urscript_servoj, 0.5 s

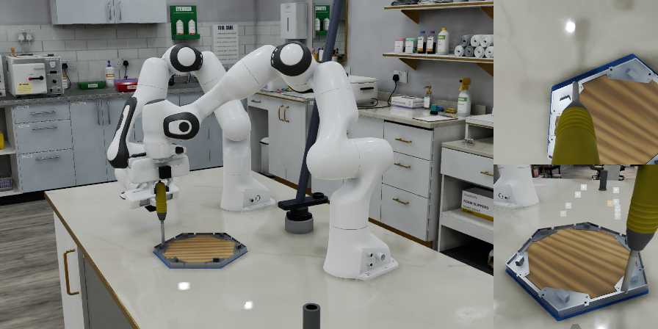R joints -25 26 20 141 65 73 18, 430 -213 105, -21 94 -26, 98 21 0, 2. L joints -80 -33 122 112 35 55 -59, 478 -77 200, 0 1 -100, -99 -12 0, 34. Camera 1062 1658 707, -45 -86 -23, -89 46 -2
servoj([-0.4434, 0.4472, 0.3520, 2.4599, 1.1306, 1.2699, 0.3106]) # right
rq_move(250) # right
servoj([-1.4049, -0.5774, 2.1240, 1.9599, 0.6035, 0.9515, -1.0235]) # left
rq_move(146) # left

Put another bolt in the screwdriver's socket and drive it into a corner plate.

rq_move(254) # right
servoj([-1.4059, -0.5809, 2.1266, 1.9646, 0.6092, 0.9458, -1.0261]) # left
rq_move(169) # left
